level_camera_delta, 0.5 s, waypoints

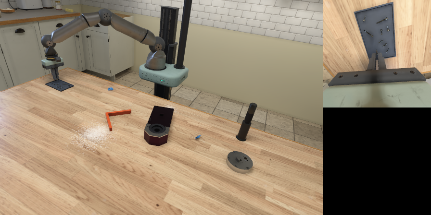R -625 579 1195, -1 100 0, -60 -1 -80, 6. Base. Camera 617, 4 53 85, 100 -8 0

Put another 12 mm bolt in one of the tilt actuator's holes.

R562484456507487512494
